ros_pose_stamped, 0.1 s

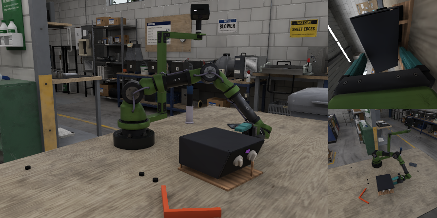R 427 74 68, 1 -100 0, -1 0 -100, 94. Camera 821 -805 378, -62 76 -20, 77 64 0
pose: {position: {x: 0.4271, y: 0.0739, z: 0.0677}, orientation: {x: -0.005, y: 0.706, z: -0.708, w: 0.001}}
gripper: {position: 0.0940}

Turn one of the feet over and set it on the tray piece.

pose: {position: {x: 0.4282, y: 0.0915, z: 0.0717}, orientation: {x: -0.006, y: 0.707, z: -0.707, w: 0.001}}
